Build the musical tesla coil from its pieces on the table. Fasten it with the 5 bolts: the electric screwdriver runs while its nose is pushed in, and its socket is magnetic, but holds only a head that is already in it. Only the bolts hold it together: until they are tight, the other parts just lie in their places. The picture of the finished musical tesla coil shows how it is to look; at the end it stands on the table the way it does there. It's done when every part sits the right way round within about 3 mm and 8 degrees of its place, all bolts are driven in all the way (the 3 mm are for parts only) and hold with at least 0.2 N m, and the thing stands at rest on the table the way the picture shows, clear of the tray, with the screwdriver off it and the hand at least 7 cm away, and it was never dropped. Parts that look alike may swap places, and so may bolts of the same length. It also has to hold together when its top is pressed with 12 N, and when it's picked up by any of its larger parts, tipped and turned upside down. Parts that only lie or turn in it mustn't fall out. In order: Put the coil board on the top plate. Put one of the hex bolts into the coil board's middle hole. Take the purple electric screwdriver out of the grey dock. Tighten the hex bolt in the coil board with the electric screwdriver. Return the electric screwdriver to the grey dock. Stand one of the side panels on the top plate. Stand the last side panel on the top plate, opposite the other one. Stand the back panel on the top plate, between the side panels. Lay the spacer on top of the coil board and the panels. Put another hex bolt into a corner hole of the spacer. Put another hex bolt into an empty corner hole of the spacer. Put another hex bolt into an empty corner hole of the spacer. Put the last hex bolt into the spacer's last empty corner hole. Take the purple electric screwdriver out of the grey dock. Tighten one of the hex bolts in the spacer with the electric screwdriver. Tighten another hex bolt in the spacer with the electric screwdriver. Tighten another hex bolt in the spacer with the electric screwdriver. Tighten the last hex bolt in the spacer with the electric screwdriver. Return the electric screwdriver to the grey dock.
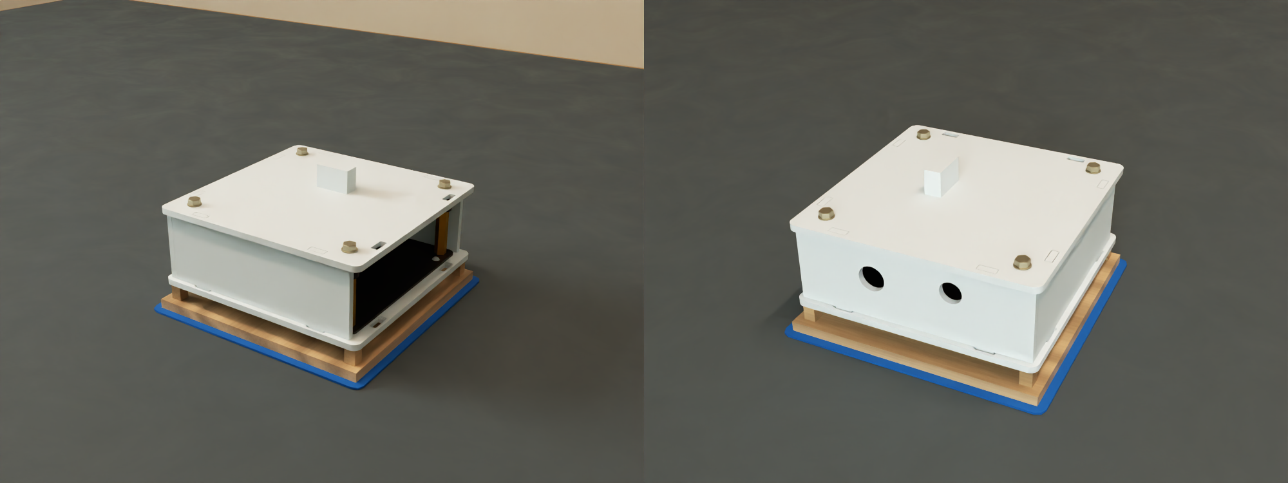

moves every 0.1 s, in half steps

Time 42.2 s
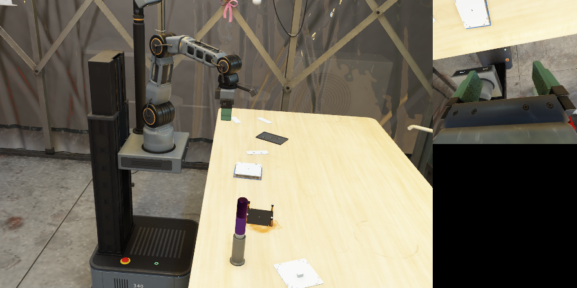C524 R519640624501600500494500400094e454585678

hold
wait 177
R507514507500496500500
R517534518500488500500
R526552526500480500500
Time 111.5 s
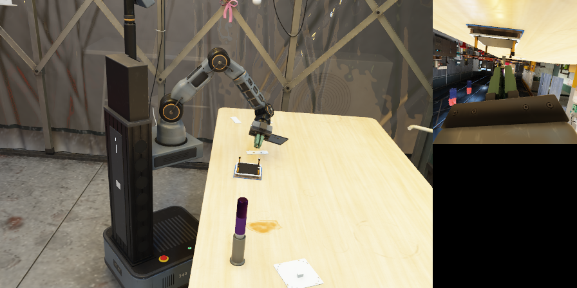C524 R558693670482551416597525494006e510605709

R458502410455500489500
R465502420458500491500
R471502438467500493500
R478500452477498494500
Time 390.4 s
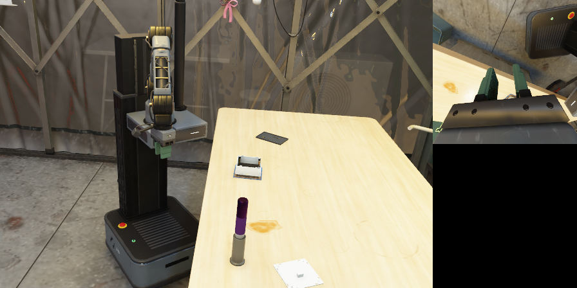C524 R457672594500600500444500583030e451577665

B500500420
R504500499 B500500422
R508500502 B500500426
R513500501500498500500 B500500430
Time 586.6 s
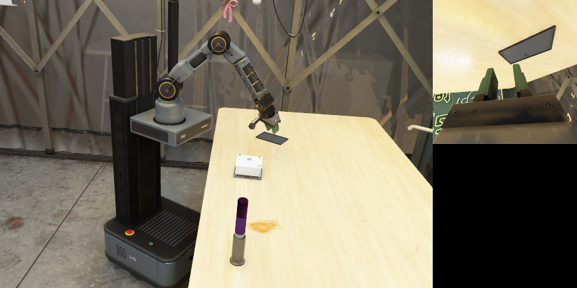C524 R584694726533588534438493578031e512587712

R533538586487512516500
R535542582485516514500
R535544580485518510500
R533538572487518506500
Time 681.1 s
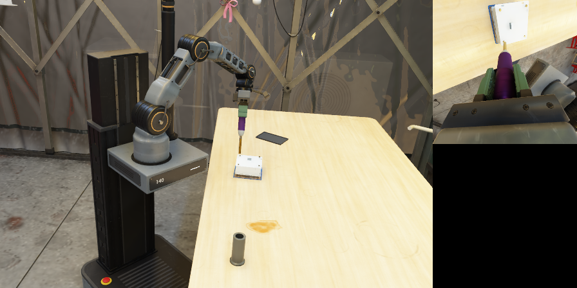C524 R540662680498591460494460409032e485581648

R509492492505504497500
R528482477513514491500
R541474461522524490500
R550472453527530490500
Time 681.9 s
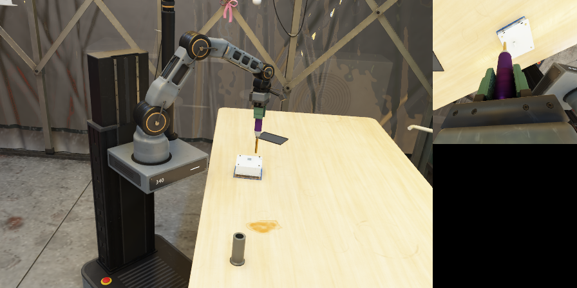C524 R558655664500600493462493408032e487576633

R527504472515508497500
R515508483509502499500
R506506494
hold
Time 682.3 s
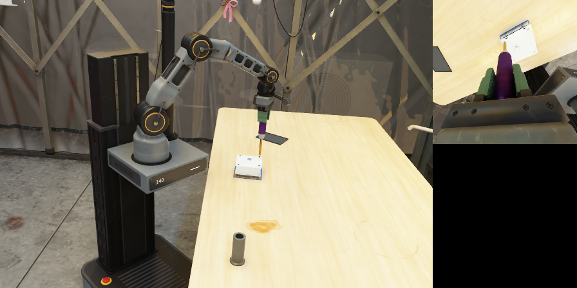C524 R561657661501600499460499408032e488576630

R500498500
hold
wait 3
R500498500502500499500
hold
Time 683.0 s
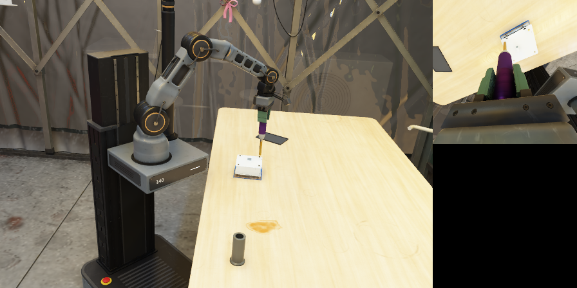C524 R561657661501600499460500408032e488576630

hold
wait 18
R498500501
R498504501498500501500
R498504501
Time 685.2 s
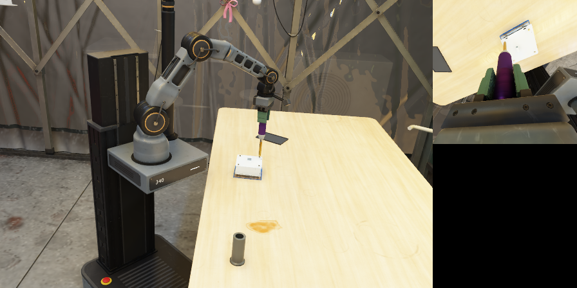C524 R561658661501600499460499408032e489576630

R500504500
R499504498
R499504498
R499504498
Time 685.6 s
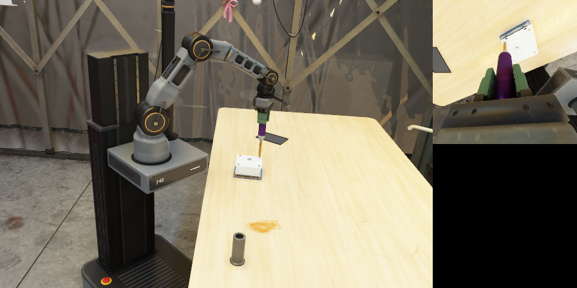C524 R561659661501600499460499408032e489576631

R499504498
R500498500
hold
hold
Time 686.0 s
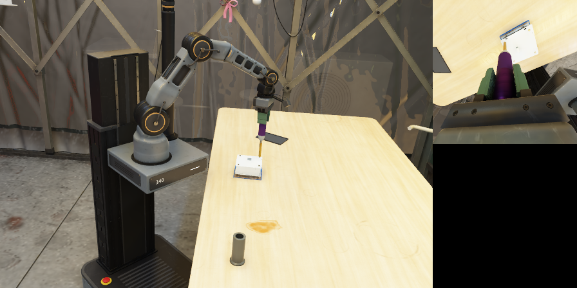C524 R561659661501600499460499408032e489576631

hold
hold
hold
hold
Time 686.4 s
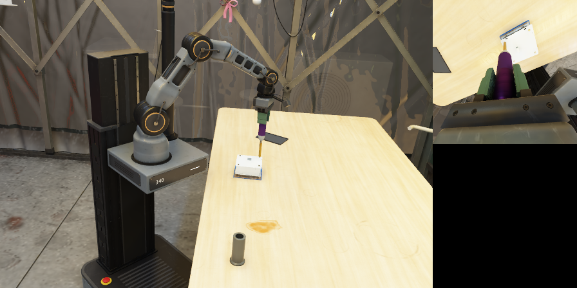C524 R561659661501600499460499408032e489576631

hold
hold
hold
hold
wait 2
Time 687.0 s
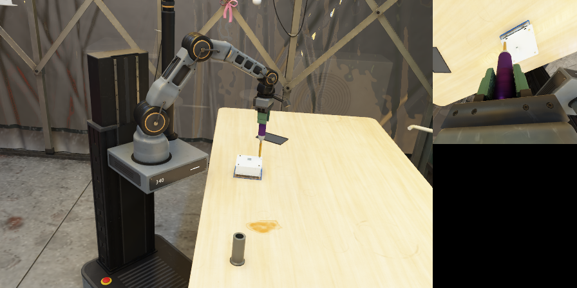C524 R561659661501600499460499408032e489576631

hold
hold
hold
hold
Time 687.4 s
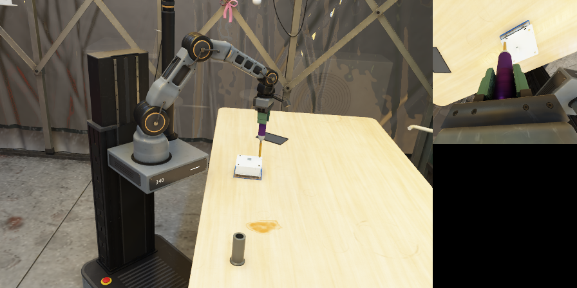C524 R561659661501600499460499408032e489576631

hold
hold
hold
hold
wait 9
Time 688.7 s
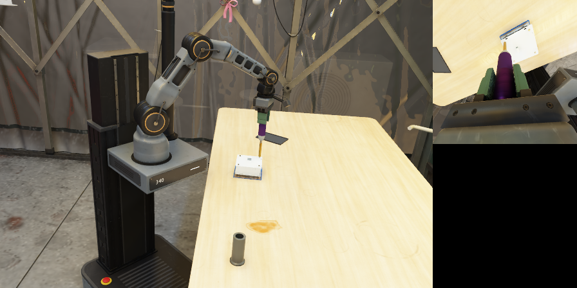C524 R561659661501600499460499408032e489576631

R499502498
R499506498
R499508498
hold
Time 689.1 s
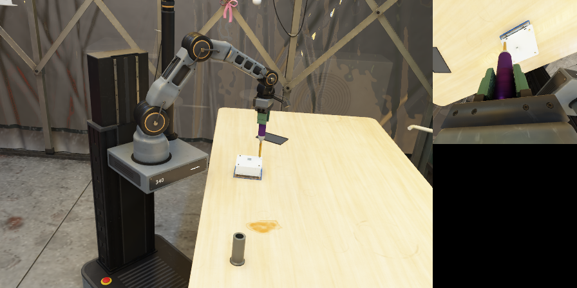C524 R561659661501600499460500408032e489576631

hold
R500506500
hold
R500506500
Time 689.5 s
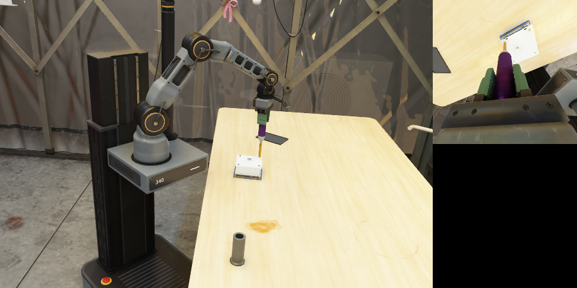C524 R561660661501600499460499408032e489576631

hold
hold
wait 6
R499506498
R499508498
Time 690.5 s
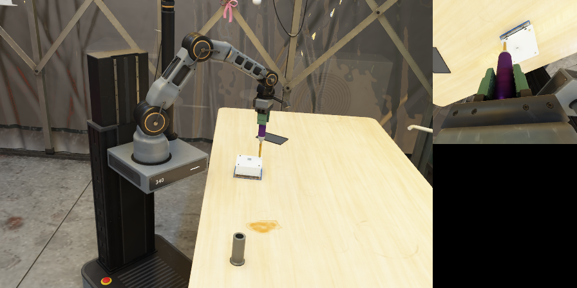C524 R561660661501600499460500408032e489576631

hold
hold
hold
R500508500
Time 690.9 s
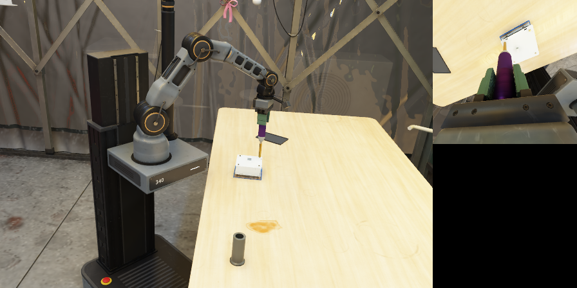C524 R561660661501600499460500408032e489576631

hold
R500508500
hold
hold
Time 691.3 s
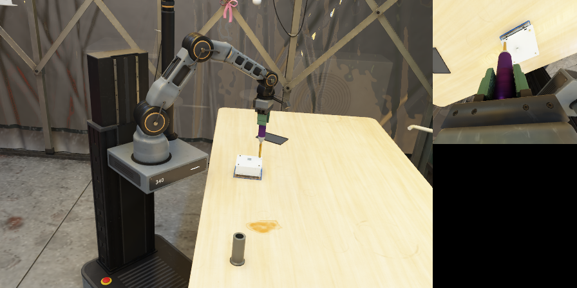C524 R561660661501600499460499408032e489577631

R499508498
hold
hold
hold
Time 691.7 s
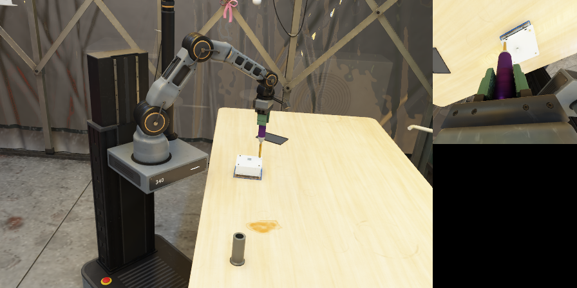C524 R561661661501600499460500408032e489577631

R500508500
hold
hold
R499508498
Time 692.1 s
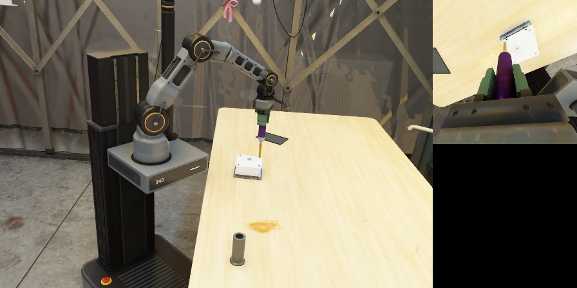C524 R561661661501600499460499408032e490577631

hold
hold
R500508500
hold
